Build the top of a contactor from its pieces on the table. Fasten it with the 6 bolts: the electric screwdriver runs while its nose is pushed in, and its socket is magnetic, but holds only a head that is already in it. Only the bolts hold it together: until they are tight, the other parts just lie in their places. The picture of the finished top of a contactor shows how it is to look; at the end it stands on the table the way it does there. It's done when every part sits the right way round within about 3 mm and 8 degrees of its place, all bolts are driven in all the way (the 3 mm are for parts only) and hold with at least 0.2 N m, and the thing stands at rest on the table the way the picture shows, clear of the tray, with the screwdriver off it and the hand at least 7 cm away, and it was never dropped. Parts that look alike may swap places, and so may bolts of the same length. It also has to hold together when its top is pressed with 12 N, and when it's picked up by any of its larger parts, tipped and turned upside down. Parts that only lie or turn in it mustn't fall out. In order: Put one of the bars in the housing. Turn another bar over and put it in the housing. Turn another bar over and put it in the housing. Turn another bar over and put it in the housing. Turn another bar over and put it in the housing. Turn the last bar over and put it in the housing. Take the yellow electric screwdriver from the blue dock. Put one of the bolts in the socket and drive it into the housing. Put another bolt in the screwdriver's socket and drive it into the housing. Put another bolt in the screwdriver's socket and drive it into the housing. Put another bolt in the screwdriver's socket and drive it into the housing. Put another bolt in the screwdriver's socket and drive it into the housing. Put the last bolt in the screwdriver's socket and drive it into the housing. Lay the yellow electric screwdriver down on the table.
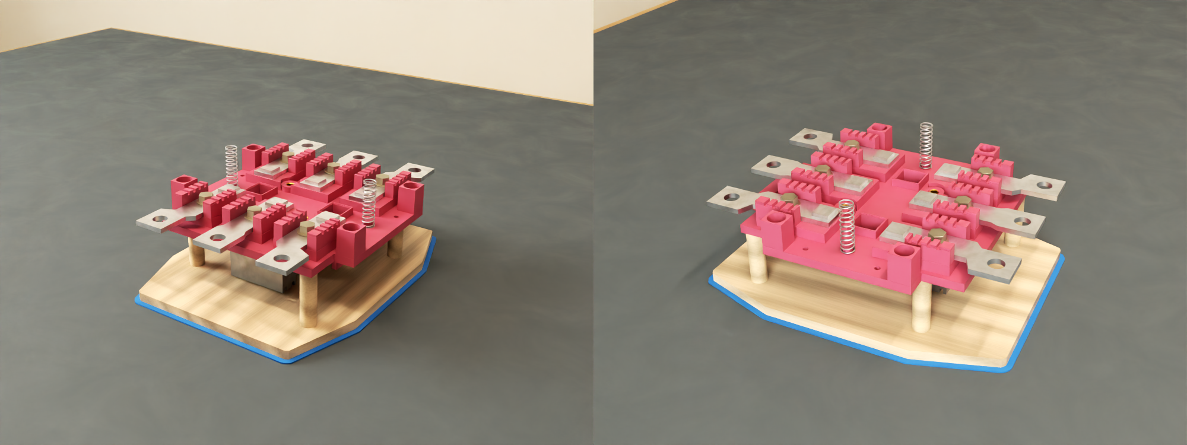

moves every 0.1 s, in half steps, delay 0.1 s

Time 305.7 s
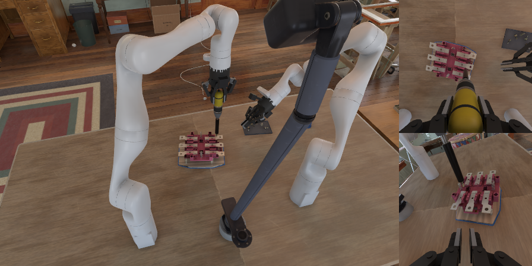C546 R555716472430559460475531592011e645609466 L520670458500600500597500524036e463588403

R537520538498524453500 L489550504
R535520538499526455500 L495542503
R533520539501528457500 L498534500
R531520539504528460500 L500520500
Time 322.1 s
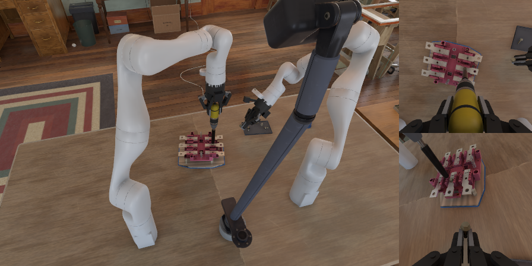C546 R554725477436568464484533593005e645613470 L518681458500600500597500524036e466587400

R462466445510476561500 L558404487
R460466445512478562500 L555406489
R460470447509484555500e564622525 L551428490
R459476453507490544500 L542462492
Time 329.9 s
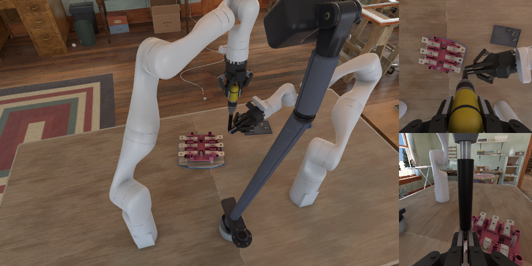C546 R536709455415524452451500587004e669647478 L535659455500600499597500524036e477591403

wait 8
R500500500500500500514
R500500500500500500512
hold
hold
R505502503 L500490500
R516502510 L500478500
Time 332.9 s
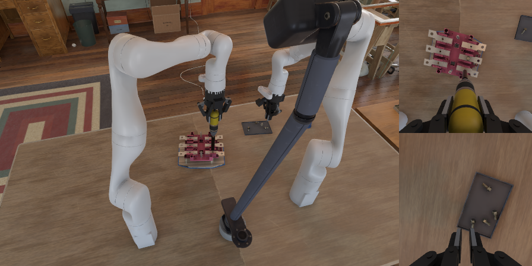C546 R588727497494600493459504591011e620592453 L517684447500600500597500524036e464583392

R542536535521500466500
R525540519513500478500
R509536508506500489500
R502522500
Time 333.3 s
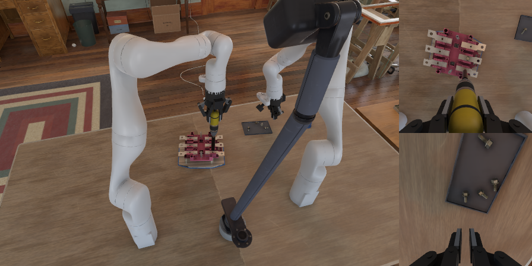C546 R598734506520598508461500592011e607594457 L517684447501600500597500524036e464583392

R498510500
hold
hold
hold
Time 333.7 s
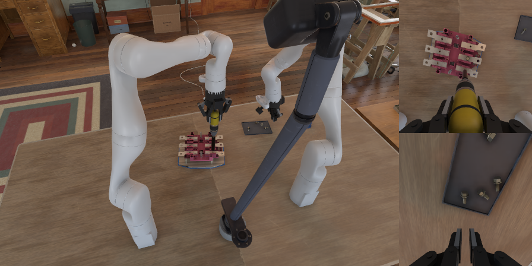C546 R599737506522597509461500592011e604595459 L517684447501600500597499524036e464583392

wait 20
R498502500
R493508494 L498500502
R486516491 L498502502
R476526487 L500504502
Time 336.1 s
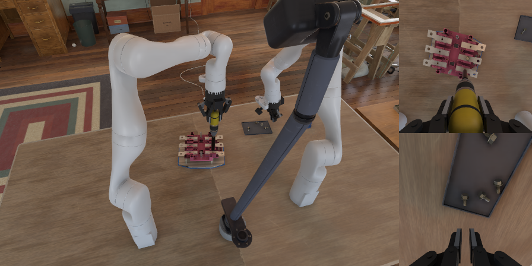C546 R598738505522597509461500592011e604595459 L517684448501600500597499524036e464583392

R472532486
R478532487500502500500 L500502498
R487526495 L500502498
R494520499 L500506500
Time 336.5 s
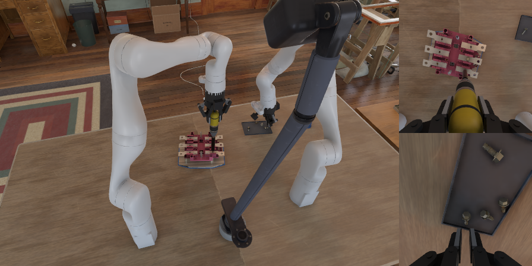C546 R593744503522597509462500593011e598598462 L517685448501600500597499524036e464583393

R496518497 L500506500
R498514498
R498508500 L500500500
R500504500
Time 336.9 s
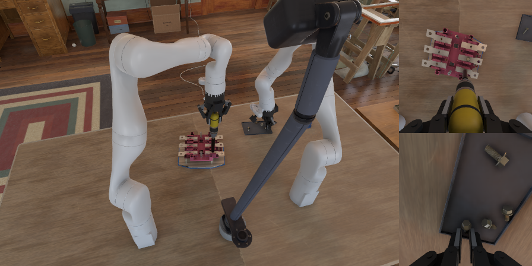C546 R592747503522597509462500593011e596600465 L517687448501600500597499524036e464583393

R500502502
hold
R500500500500500500489
hold
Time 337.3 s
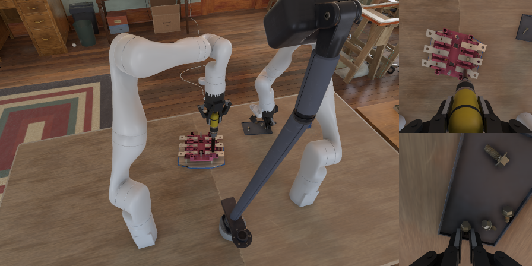C546 R592748503522597509462500593011e596601465 L517687448501600500597499524036e464584393

hold
hold
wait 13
L500502500
L500508500
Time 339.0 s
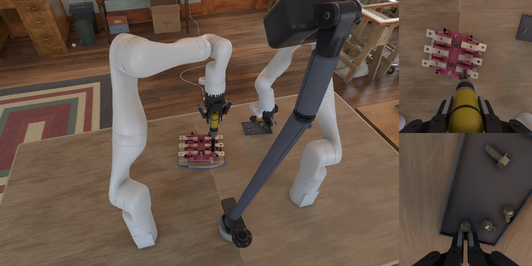C546 R592748503522597509462500593005e596601465 L517687448501600500597499524036e464584393

L498512500
L498512500
L500516498
L500516500
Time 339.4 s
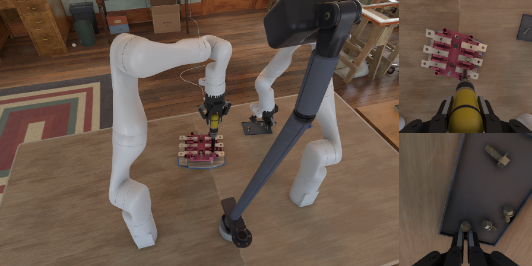C546 R592748503522597509462500593005e596601465 L517688448501600500597499524036e464584393

L500516500
hold
L498516498
L498516498
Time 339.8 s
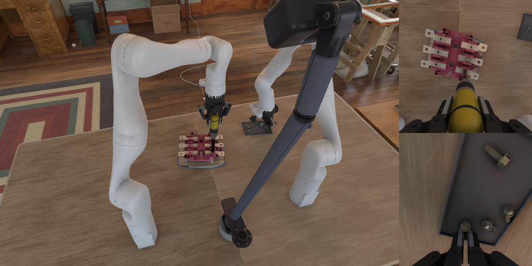C546 R592748503522597509462500593005e596601465 L517689448500600500597500524036e465584394

L498518500
hold
hold
L498518498
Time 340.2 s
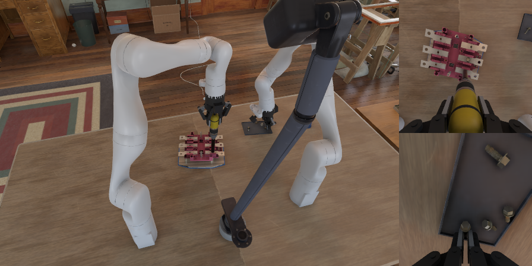C546 R592748503522597509462500593005e596601465 L517689448500600500597500524036e465584394

hold
hold
hold
L500518500
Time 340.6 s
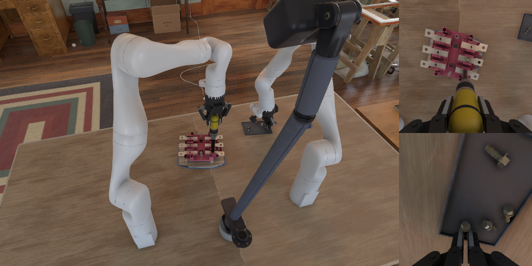C546 R592748503522597509462500593005e596601465 L517690448500600500597500524036e465584394

hold
L498518500
L498518498
hold
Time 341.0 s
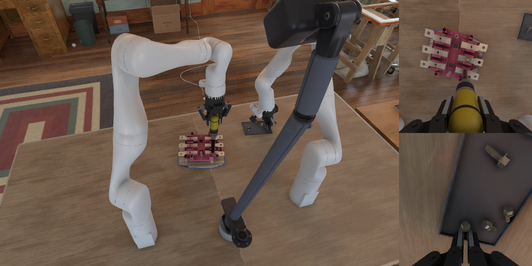C546 R592748503522597509462500593005e596601465 L517690448500600500597500524036e465584394

hold
hold
L500518500
hold
